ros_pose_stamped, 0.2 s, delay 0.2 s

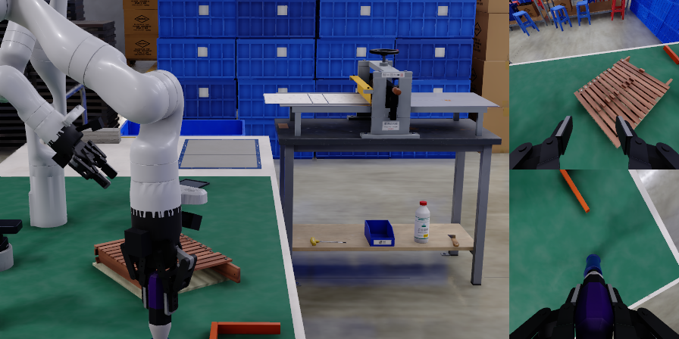R 462 -618 189, 1 1 -100, 82 -57 0, 34. L 268 51 207, 71 0 -70, -9 -99 -9, 61. Camera 585 -1731 669, 2 97 -24, 100 -2 0
right_pose: {position: {x: 0.4615, y: -0.6176, z: 0.1895}, orientation: {x: -0.886, y: -0.463, z: -0.007, w: 0.003}}
right_gripper: {position: 0.0336}
left_pose: {position: {x: 0.2684, y: 0.0514, z: 0.2070}, orientation: {x: -0.921, y: 0.057, z: -0.385, w: 0.025}}
left_gripper: {position: 0.0605}

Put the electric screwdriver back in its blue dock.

right_pose: {position: {x: 0.4613, y: -0.6176, z: 0.1787}, orientation: {x: -0.886, y: -0.463, z: -0.008, w: 0.003}}
right_gripper: {position: 0.0238}
